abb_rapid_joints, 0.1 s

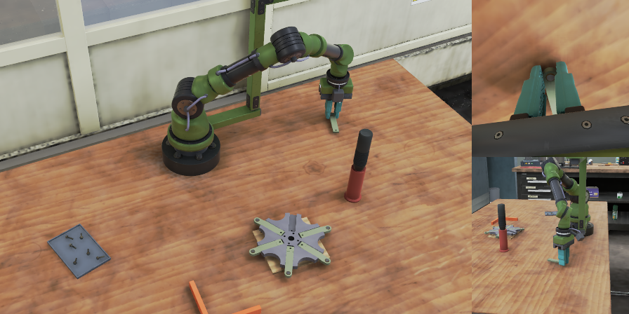R joints -56 51 45 92 -59 65 121, 26 471 21, 0 1 -100, 40 92 1, 17. Camera 1294 -541 1290, -65 35 -68, 45 89 3
MoveAbsJ [-56.2,50.6,45.1,91.9,-59.2,64.8,121.4], vmax, fine, tool0;
g_MoveTo 17.0;

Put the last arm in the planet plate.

MoveAbsJ [-53.2,48.3,47.5,93.7,-59.2,66.5,120.1], vmax, fine, tool0;
g_MoveTo 0.0;
